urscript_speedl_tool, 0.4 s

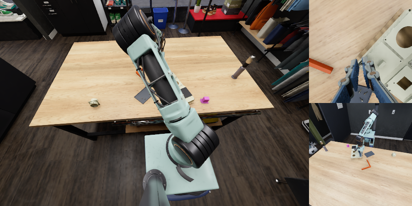R 17 597 605, 0 100 -1, 99 0 -15, 11. Base. Camera 1428, 0 87 50, 100 0 0

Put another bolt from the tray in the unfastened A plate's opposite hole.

speedl(in_tool([-0.001, 0.000, -0.028, 0.00, 0.00, -0.90]), a=5)
rq_move(222)
set_base([0.000, 0.000, 0.000])
